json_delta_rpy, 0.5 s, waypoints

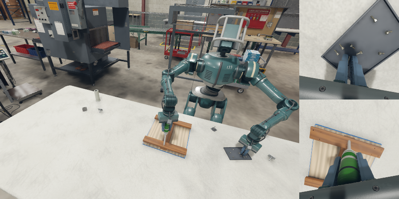R 633 -246 954, 1 1 -100, 50 -86 0, 31. L 468 267 775, 0 0 -100, -57 -82 0, 7. Base. Camera 1264 -148 1595, -78 -27 -56, -35 94 4

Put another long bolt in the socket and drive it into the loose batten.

{"right": {"position": {"x": 0.0, "y": 0.0, "z": -13.8}, "rotation": {"roll": 0.0, "pitch": 0.0, "yaw": -0.5}, "grip": 0.00}, "left": {"position": {"x": 0.0, "y": 0.0, "z": -1.0}, "grip": 0.00}, "base": {"forward": 0.0, "left": 0.1, "turn_left": 0.0}}
